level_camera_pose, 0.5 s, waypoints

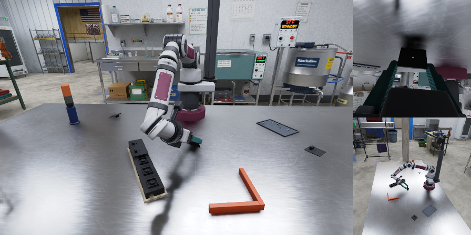R 52 332 564, 46 56 69, -83 -1 56, 50. Camera 1137, 0 40 92, 100 1 0
R513583391546556569417499556050

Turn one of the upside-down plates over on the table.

R510590387546557569417499556048
